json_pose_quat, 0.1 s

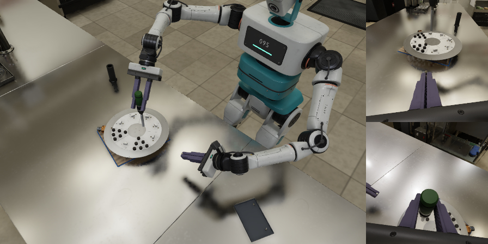R 686 -158 262, 59 39 -71, 55 -83 0, 30. L 620 60 100, 26 -82 -51, -92 -37 13, 2. Base. Camera 1029 515 1025, -43 -49 -76, -77 64 1
{"right": {"position": [0.686, -0.158, 0.262], "rotation": [0.111, -0.885, -0.268, -0.365], "gripper": 0.030}, "left": {"position": [0.620, 0.060, 0.100], "rotation": [0.323, 0.738, -0.459, 0.374], "gripper": 0.002}, "base": [0.000, 0.000, 0.000]}

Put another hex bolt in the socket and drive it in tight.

{"right": {"position": [0.672, -0.113, 0.277], "rotation": [0.103, -0.893, -0.239, -0.366], "gripper": 0.000}, "left": {"position": [0.626, 0.020, 0.106], "rotation": [0.347, 0.684, -0.494, 0.410], "gripper": 0.000}}
